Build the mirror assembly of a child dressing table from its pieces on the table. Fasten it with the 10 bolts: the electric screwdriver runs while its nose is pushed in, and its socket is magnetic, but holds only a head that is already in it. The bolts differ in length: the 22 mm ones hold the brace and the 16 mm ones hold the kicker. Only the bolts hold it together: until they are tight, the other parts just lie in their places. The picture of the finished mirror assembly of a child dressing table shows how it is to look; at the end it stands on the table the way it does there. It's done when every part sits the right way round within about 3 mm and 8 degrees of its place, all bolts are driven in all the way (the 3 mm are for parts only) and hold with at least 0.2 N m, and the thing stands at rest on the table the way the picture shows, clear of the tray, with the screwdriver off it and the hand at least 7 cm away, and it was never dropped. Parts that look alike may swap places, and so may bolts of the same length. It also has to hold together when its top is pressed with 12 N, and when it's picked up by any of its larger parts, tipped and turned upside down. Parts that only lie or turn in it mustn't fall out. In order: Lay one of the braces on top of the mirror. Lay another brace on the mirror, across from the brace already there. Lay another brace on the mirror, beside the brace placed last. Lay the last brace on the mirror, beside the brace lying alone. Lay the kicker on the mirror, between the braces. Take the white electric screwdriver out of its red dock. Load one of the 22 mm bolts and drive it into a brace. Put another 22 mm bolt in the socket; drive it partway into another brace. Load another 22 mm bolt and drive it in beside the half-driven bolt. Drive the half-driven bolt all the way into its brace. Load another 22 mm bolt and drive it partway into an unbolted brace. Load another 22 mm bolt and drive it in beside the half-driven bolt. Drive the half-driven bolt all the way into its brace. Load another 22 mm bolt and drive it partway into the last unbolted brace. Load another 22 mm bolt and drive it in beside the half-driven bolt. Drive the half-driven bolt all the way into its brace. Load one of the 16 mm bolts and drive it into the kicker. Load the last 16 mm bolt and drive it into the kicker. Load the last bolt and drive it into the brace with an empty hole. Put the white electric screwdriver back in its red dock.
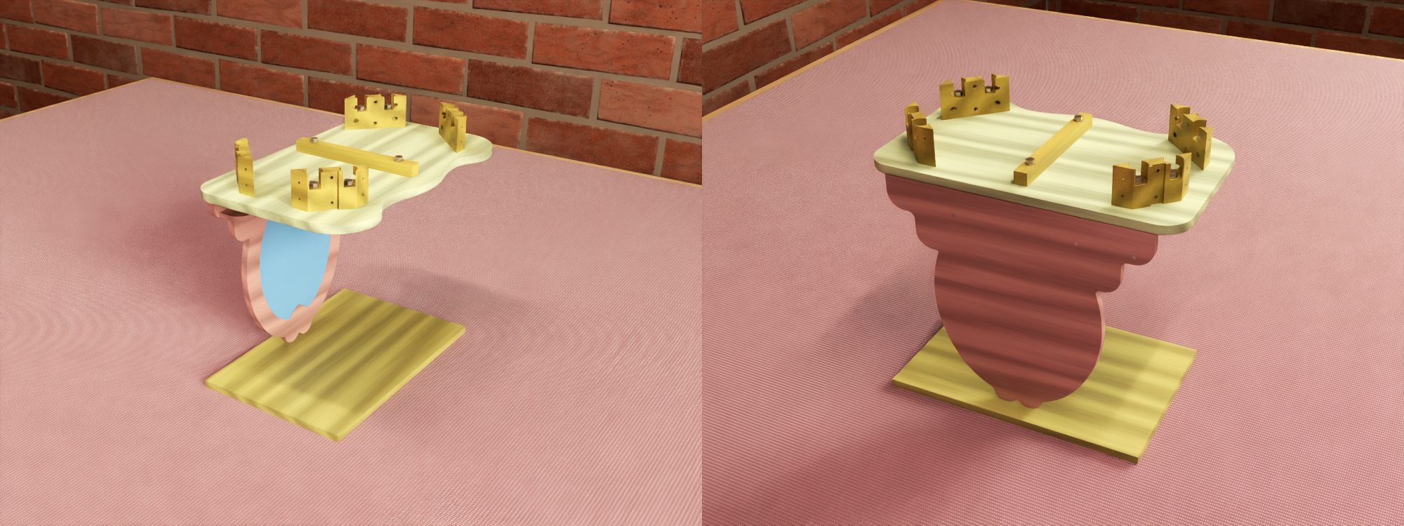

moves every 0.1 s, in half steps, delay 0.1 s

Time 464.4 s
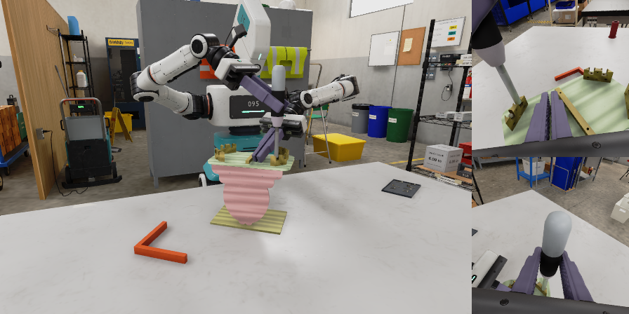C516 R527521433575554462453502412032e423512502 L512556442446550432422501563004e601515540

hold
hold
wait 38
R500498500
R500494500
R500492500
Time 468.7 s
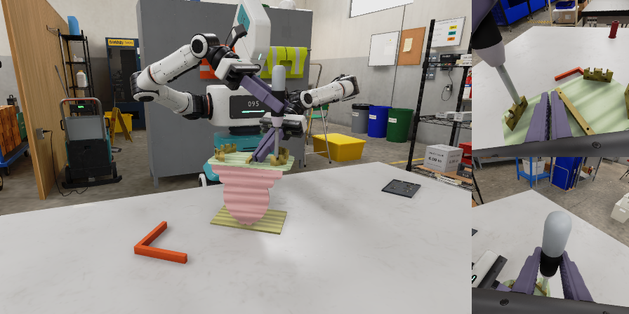C516 R527521433575555462453502412032e423512502 L512556442446550432422501563004e601515540

hold
R502496500
R502500500
R502502500
R500504500
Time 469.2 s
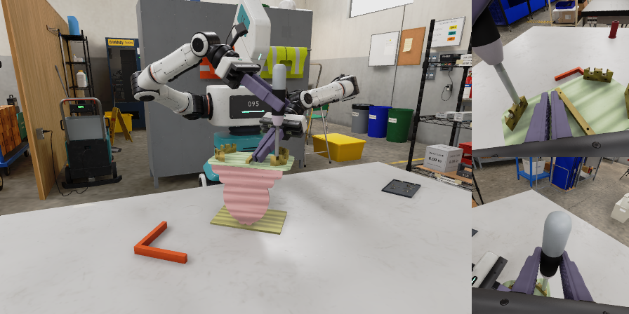C516 R527520433575555462453502412032e423511502 L512556442446550432422501563004e601515540

R500502498
R502500498
hold
R500500502
R499500504
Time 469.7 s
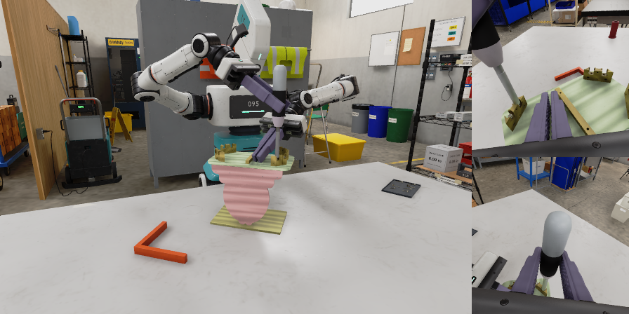C516 R528521433574555462453502412032e424511502 L512556442446550432422501563004e601515540

R496500503
hold
R497500496
R499500496
hold
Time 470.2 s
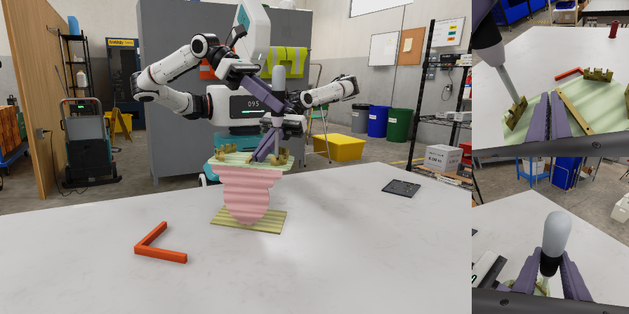C516 R527521433575554462453502412032e423512502 L512556442446550432422501563004e601515540

R500500500
hold
hold
hold
hold
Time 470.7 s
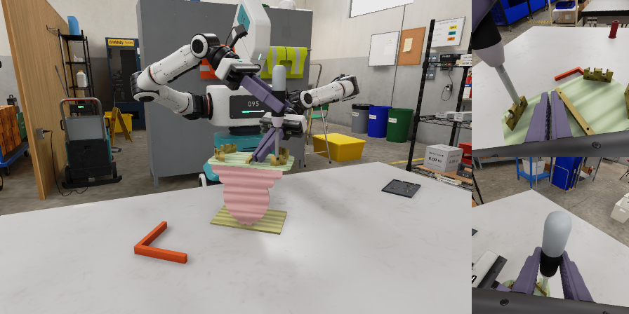C516 R527521433575554462453502412032e423512502 L512556442446550432422501563004e601515540

hold
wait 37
R500496500
R500492500
hold
hold
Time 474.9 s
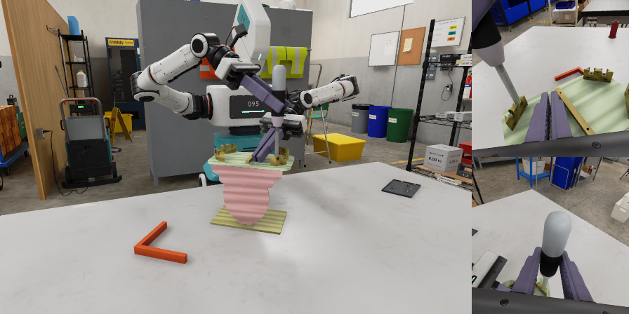C516 R527520433575555462453503412032e423511502 L512556442446550432422501563004e601515540

R502498500
R502502500
R502504500
R500504500
hold
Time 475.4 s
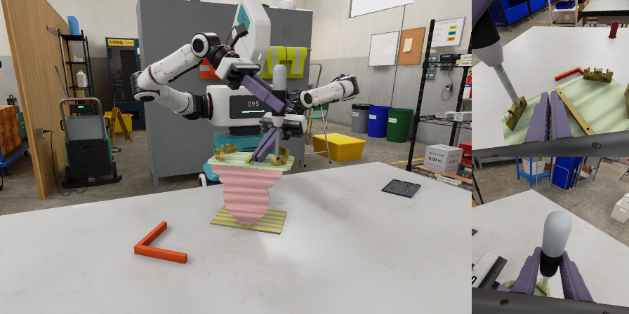C516 R528520433575555462453502412032e423511502 L512556442446550432422501563004e601515540

R502502498
R502500500
R501500504
R499500504
R496500499
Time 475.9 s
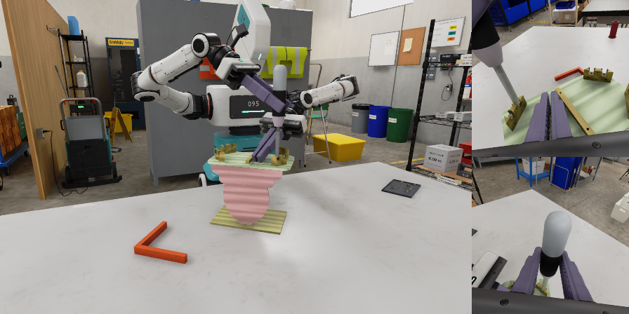C516 R528520433574555462453502412032e423511502 L512556442446550432422501563004e601515540

hold
R499502494
R500502498
hold
hold
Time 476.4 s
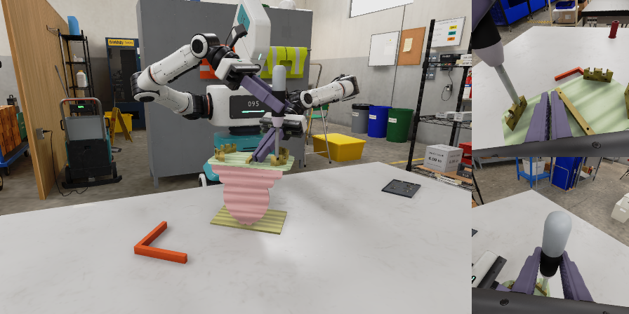C516 R527521433575555462453503412032e423512502 L512556442446550432422501563004e601515540

R502500500
hold
hold
R500500500
hold
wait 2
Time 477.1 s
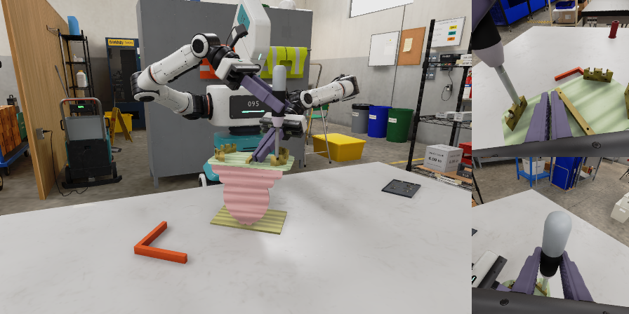C516 R527521433575555462453502412032e423512502 L512556442446550432422501563004e601515540

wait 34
R500504500
R500508500
R500514500
R500518498
R502518498
hold
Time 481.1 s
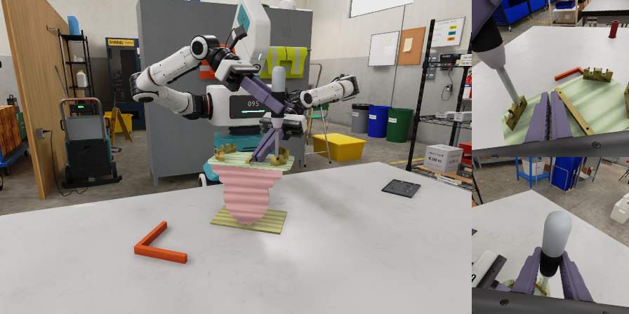C516 R527521433575554461453502412032e422512502 L512556443446550432422501563004e601515540

R502516498
R502518498
hold
hold
R502518498
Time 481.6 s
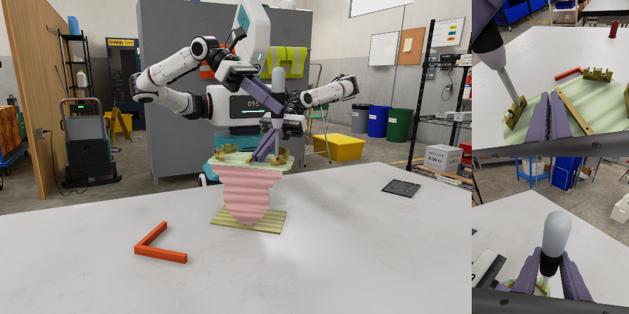C516 R527522433575554461453502412032e422513502 L512556443446550432422501563004e601515540

hold
R502518498
hold
R504520497
hold
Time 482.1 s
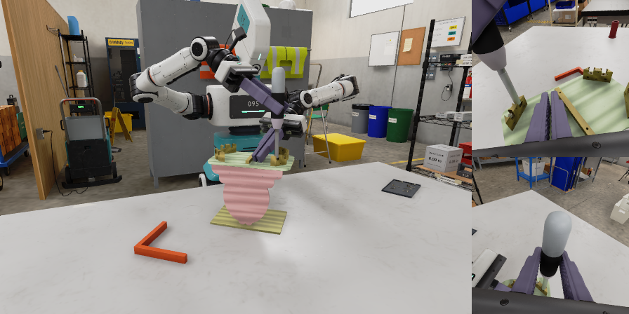C516 R527522433575554461453502412032e422513502 L512556443446550432422501563004e601515540

hold
hold
hold
R502520498
hold
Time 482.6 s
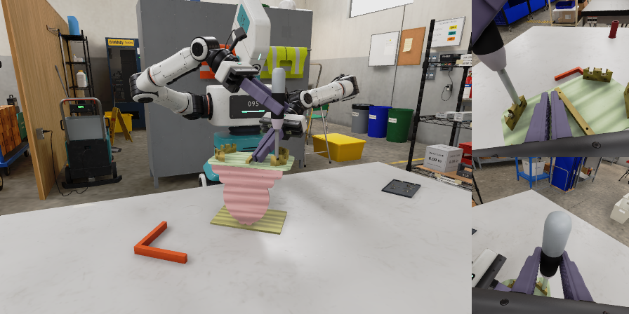C516 R527522433575554461453502412032e422513502 L512556443446550432422501563004e601515540

hold
hold
hold
hold
hold
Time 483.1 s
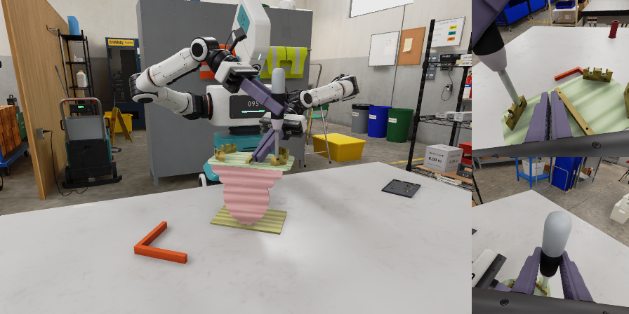C516 R527522433575554461453502412032e422513502 L512556443446550432422501563004e601515540

hold
R502520498
hold
hold
hold
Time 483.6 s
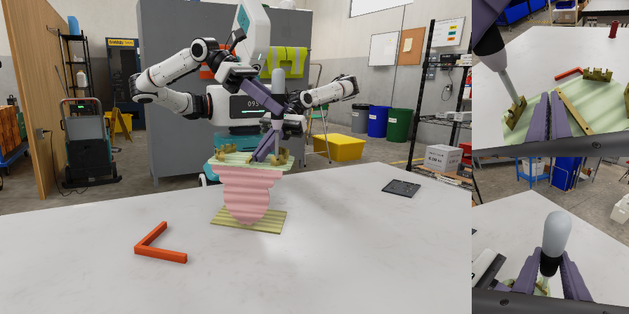C516 R527522433575554461453502412032e422513502 L512556443446550432422501563004e601515540

hold
hold
hold
hold
hold
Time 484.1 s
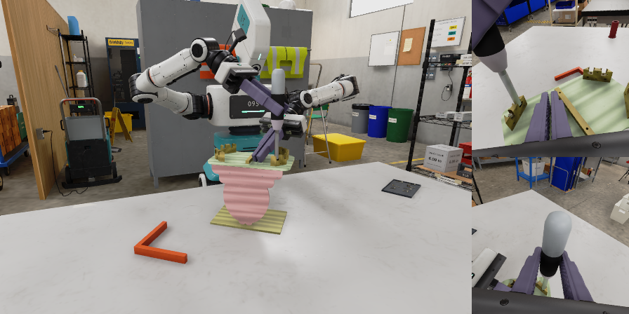C516 R527523433575554461453502412032e422513502 L512556443446550432422501563004e601515540

hold
R504518497
hold
R502518498
R502518498
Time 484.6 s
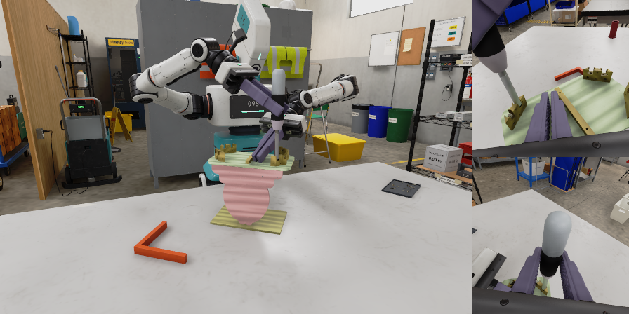C516 R527523433575554461453502412032e422513502 L512556443446550432422501563004e601515540

hold
hold
R502518498
hold
R502520498
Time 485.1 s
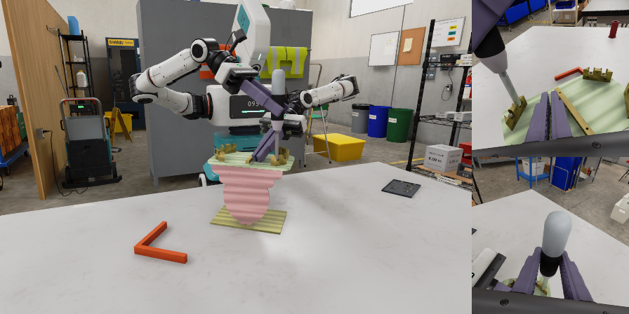C516 R527523433575554461453502412032e422513502 L512556443446550432422501563004e601515540

hold
hold
hold
hold
hold
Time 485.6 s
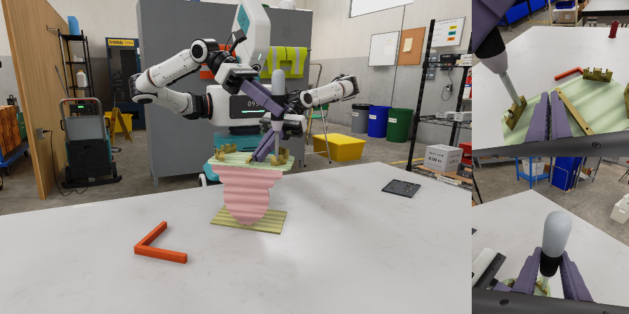C516 R527523433575554461453502412032e422513502 L512556443446550432422501563004e601515540

hold
hold
hold
hold
hold
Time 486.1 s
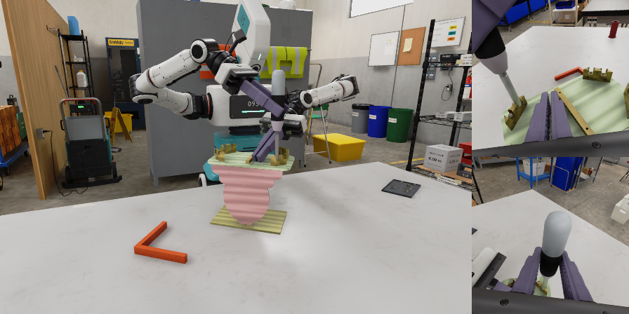C516 R527523433575554461453502412032e422513502 L512556443446550432422501563004e601515540

hold
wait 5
Re539616462
hold
hold
hold
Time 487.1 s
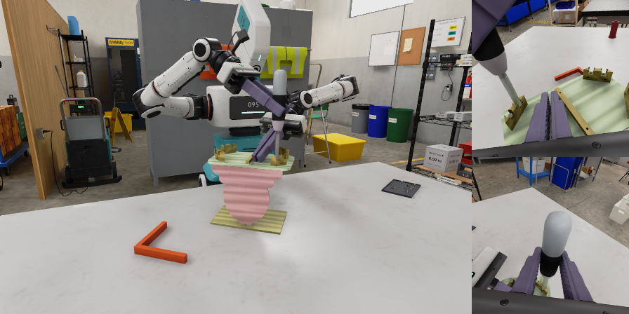C516 R528523433574554461453500412032e426524498 L512556442446550432422501563004e601515540

R502516498
R504512497
R504504497
R502496498
R502492500 L502508500
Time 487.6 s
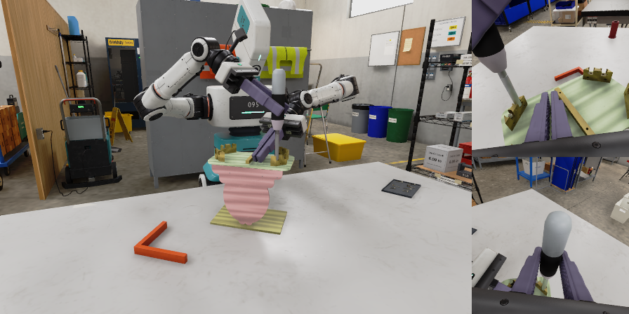C516 R527522433575554462453502412032e427527497 L512556443446550432422501563004e601515540

R502486502
R507482507
R516482511
R525494513
R530496516
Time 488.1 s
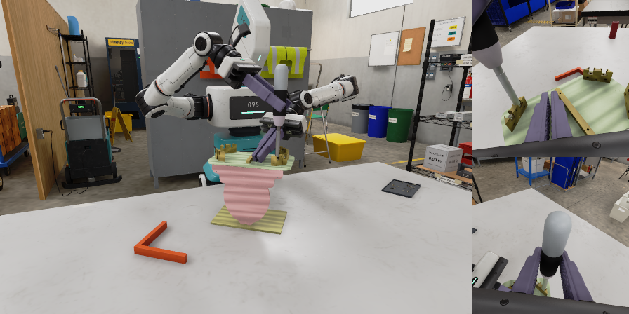C516 R529520434573556461453500412032e429524497 L512555442446550432422501563004e601515540

R523500514
R516502511
hold
hold
hold
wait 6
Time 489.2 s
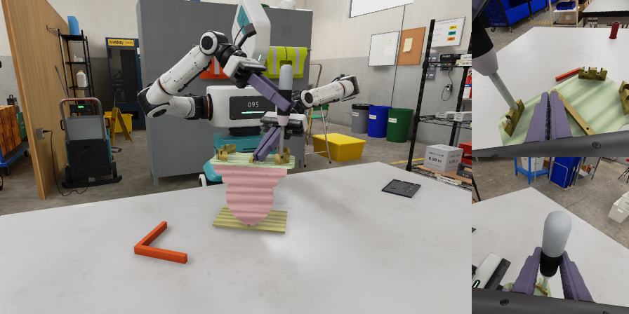C516 R531520435572556460453499412032e431523497 L512555442446550432422502562004e602515540

hold
hold
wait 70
R507498507
hold
R505498505
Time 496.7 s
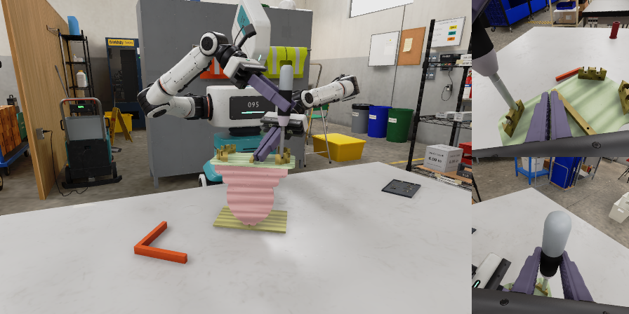C516 R531521435573556460453499412032e431524497 L512555442446550432422502562004e602515540

R503498504
hold
R503498504
R503496504
R501496504
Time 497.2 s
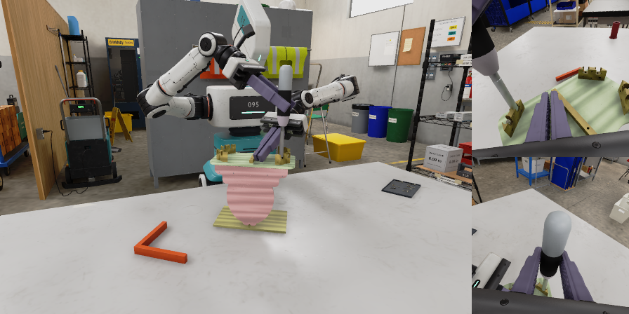C516 R531521435574555461453500412032e430524497 L512555442446550432422501562004e601515540

R500496502
hold
R500496502
R500496502
R498498500
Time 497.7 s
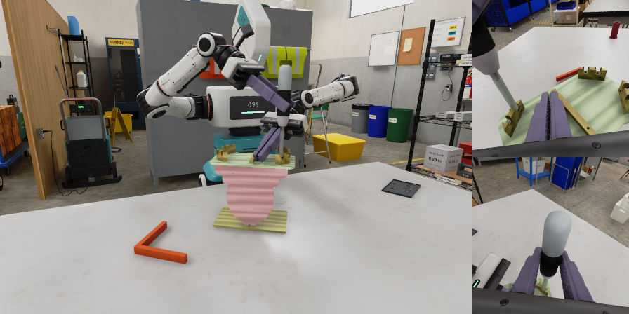C516 R531520434574555461453501412032e430524497 L512555442447550432422501562004e601515540

hold
R498498500
L495512505
hold
hold
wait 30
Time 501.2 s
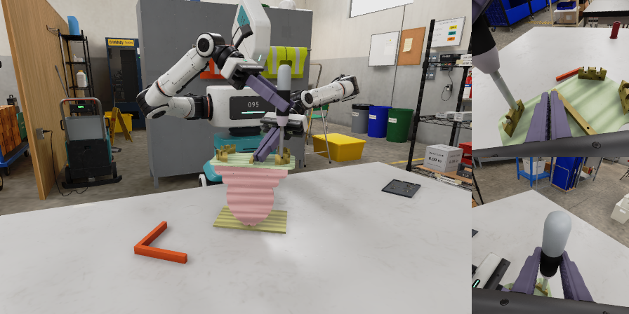C516 R530520434574555462453501412032e430525497 L512555442447550431422502562003e601515540

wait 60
L496512503
hold
R500496502 L498512502
hold
hold
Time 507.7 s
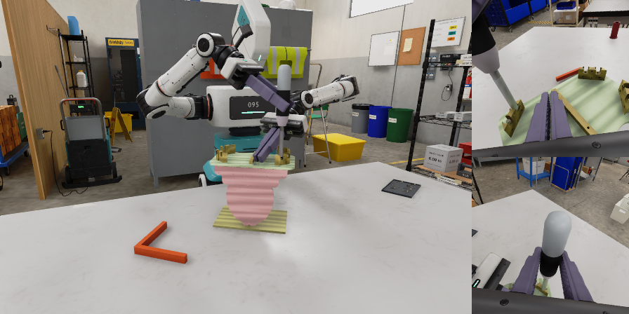C516 R530520434574555461453501412032e430524497 L512555442446550432422501562004e601515540

R500496502 L500512502
R500494502
R500490502 L500512500
R502488502 L500512500
R500488498
